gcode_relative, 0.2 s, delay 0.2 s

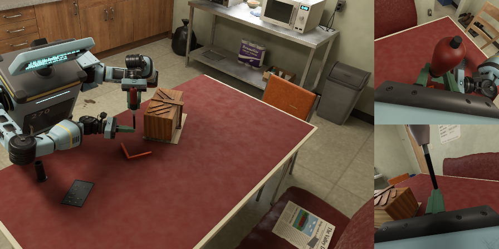R 514 193 223, 68 73 -10, 73 -68 0, 0. L 523 201 360, 53 -48 -70, -68 -73 -1, 33. Base. Camera 1482 -586 1174, -51 63 -59, 73 68 8

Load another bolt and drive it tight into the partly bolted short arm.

T1 G91 G1 X-0.9 Y-0.1 Z0.0 A0.0 B0.0 C0.0 S14.0
T2 G91 G1 X0.0 Y0.0 Z0.0 A0.0 B0.0 C0.0 S22.6
